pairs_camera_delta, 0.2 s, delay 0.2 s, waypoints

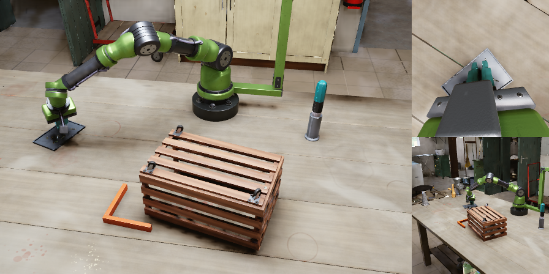R -495 -45 1355, -25 43 87, 84 -34 41, 11. Camera 805, -1 -79 -61

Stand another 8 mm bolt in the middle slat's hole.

position x=+0 y=+1 z=+0 rotation rx=+0.1 ry=-0.7 rz=-0.1 grip=-1
